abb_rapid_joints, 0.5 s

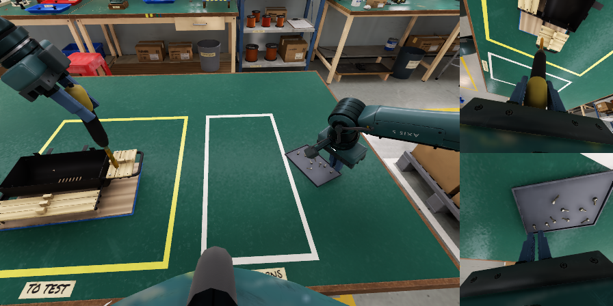R joints 83 50 -103 90 -114 77 -73, 522 -336 31, 15 -27 -95, 87 49 0, 8. L joints 79 55 -58 89 102 -95 -44, 504 257 258, 7 -43 -90, 99 17 0, 35. Torso joints 342. Base. Camera 111 -4 512, 70 -4 -71, -6 -100 0
T_ROB_R: MoveAbsJ [82.7,49.5,-102.9,89.9,-113.7,76.5,-72.7], vmax, fine, tool0;
T_ROB_R: g_MoveTo 8.0;
T_ROB_L: MoveAbsJ [79.1,54.9,-58.0,89.1,102.2,-94.9,-44.5], vmax, fine, tool0;
T_ROB_L: g_MoveTo 35.3;
Set_torso [342.3];
Set_base [0.0,0.0,0.0];

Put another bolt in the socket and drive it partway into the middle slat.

T_ROB_R: g_MoveTo 9.0;
T_ROB_L: MoveAbsJ [77.9,56.5,-57.7,91.9,102.5,-94.0,-43.4], vmax, fine, tool0;
T_ROB_L: g_MoveTo 0.1;
Set_base [0.0,0.2,0.0];
